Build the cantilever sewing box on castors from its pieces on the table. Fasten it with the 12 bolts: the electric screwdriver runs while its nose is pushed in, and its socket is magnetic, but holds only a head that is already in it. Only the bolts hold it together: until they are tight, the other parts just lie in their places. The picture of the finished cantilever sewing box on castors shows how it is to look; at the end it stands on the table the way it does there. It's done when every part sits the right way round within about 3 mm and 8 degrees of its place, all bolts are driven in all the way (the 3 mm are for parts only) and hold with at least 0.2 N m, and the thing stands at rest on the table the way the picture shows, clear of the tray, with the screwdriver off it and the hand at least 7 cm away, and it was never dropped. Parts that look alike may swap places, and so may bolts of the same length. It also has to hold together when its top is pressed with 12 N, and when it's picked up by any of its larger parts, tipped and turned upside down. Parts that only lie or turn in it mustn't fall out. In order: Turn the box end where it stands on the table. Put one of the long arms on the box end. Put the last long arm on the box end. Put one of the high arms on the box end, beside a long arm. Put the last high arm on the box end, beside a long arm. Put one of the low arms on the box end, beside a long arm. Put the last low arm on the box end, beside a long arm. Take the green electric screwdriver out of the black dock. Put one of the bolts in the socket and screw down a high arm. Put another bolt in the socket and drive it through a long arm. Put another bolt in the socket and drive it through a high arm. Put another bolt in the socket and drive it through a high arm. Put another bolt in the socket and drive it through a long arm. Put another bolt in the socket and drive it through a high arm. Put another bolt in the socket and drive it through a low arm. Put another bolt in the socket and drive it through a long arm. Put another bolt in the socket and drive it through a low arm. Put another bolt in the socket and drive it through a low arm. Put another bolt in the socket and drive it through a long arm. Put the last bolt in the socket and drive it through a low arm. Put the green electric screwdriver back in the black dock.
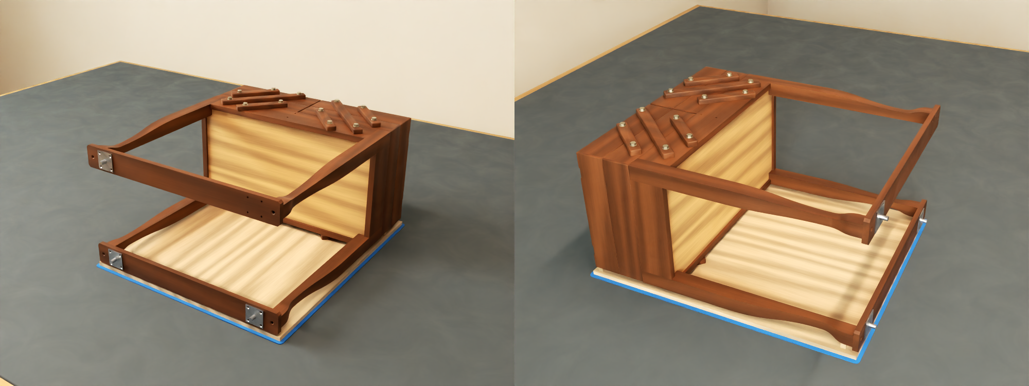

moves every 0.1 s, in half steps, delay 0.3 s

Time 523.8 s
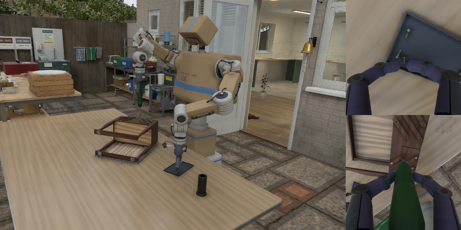C515 R453580642500600501517499599022t500481645i500520646e450492694 L512653552499600499514501599010t500513630i500487630e561562548

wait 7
R499498504
R501494506
R502494504
R502492504
R501492503
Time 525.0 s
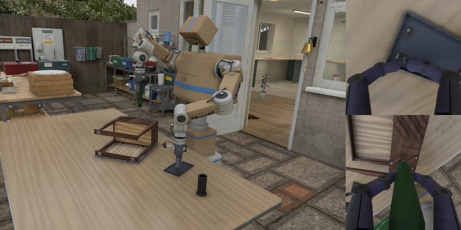C515 R452580642500600501517499599022t500481645i500520646e450492694 L512653552499600500514501599010t500513630i500487630e561562548

hold
hold
R502498504
R502500504
